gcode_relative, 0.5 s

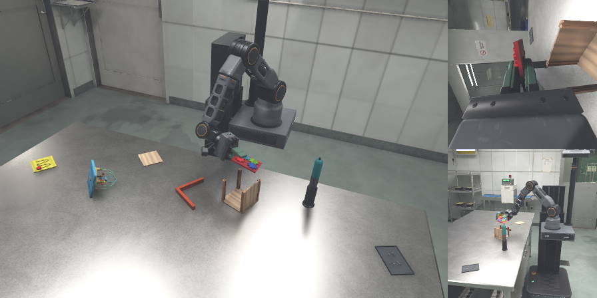R 67 -472 193, 90 -41 -17, -26 -16 -95, 12. Base. Camera 321 -1443 872, -26 80 -54, 94 34 5

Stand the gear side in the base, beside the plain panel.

G91 G1 X7.6 Y3.4 Z26.9 A-4.3 B13.7 C13.2 S0.4
